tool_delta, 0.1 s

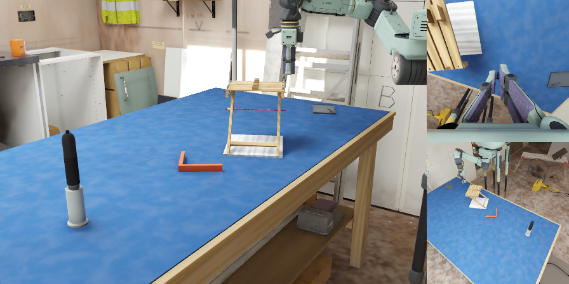R 270 294 1705, 0 100 -1, 23 1 97, 6. Base. Camera 529, 0 32 95, 100 1 0

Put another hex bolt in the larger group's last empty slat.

R517453488500500496499 B500500500
